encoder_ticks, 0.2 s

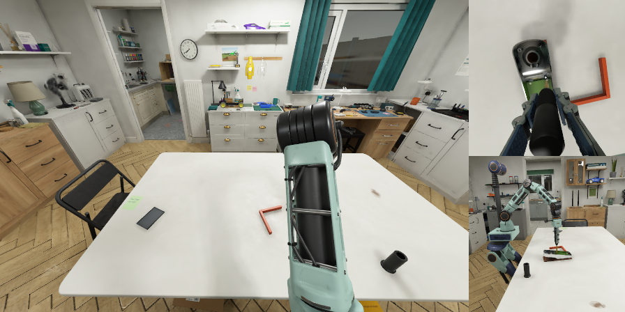R joints -6 39 -41 96 31 56 118, 512 -197 156, 0 1 -100, -29 96 1, 30. Torso joints 328. Base. Head 1 33. Camera 9 136 725, 84 1 -54, 1 -100 0
1975,2495,1585,3137,2395,2688,3393,30,328,0,0,2048,2058,2422

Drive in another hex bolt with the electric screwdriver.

1990,2520,1589,3077,2397,2721,3405,15,328,0,0,2048,2058,2421
